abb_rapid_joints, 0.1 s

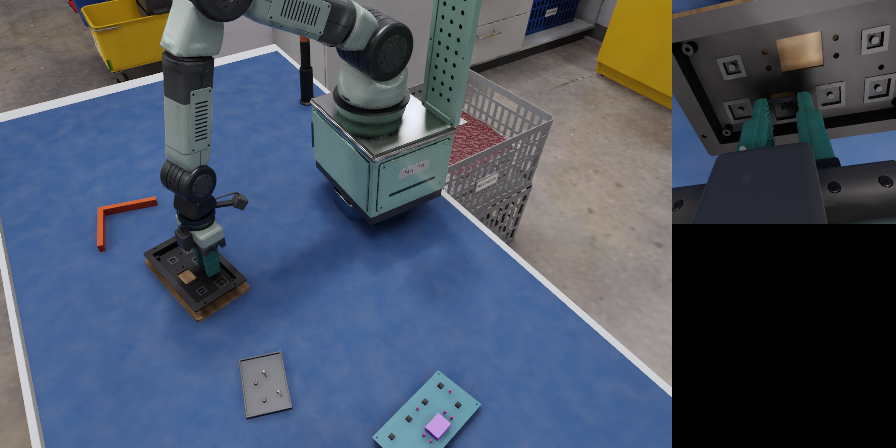R joints -5 54 4 112 -15 13 10, 430 33 796, 1 0 -100, 21 -98 0, 25. Camera 574 795 1602, -37 -62 -69, -86 51 0
MoveAbsJ [-4.8,54.1,4.2,112.4,-14.8,12.9,9.8], vmax, fine, tool0;
g_MoveTo 24.6;

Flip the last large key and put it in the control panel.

MoveAbsJ [-5.0,54.7,4.1,112.1,-14.8,12.5,9.8], vmax, fine, tool0;
g_MoveTo 19.7;
